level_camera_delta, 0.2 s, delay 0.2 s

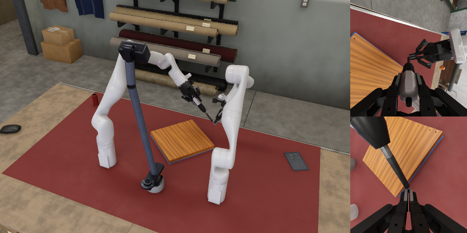R 279 1179 1528, -49 86 -17, 40 39 83, 2. L 149 1061 1575, 62 74 -25, 71 -67 -23, 29. Camera 2074, 1 60 80, 100 -1 0

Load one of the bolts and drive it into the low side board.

R498497499500501500498 L500499500500500500486
